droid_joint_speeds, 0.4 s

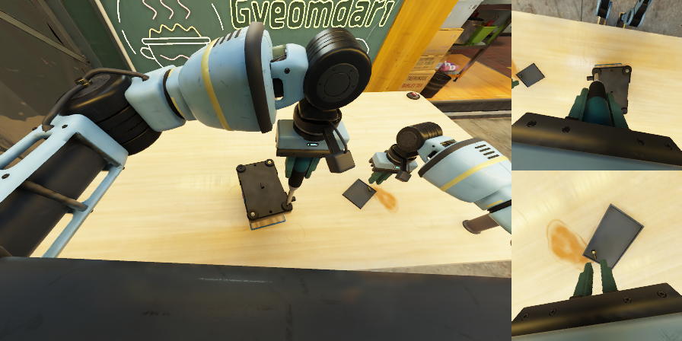R joints 75 52 -55 79 68 -89 25, 537 -422 58, -1 0 -100, 10 100 0, 15. L joints 115 0 -78 93 91 -102 94, 399 -81 278, 1 0 -100, 0 100 0, 31. Torso joints 435. Base. Camera 172 3 578, 60 2 -80, 4 -100 0

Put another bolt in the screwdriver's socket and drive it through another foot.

[-0.04, -0.02, -0.01, -0.07, -0.02, 0.06, -0.04, 0.86, 0.00, 0.00, 0.00, 0.00, 0.00, 0.00, 0.00, 1.00, 0.000, 0.000, 0.000, 0.000]
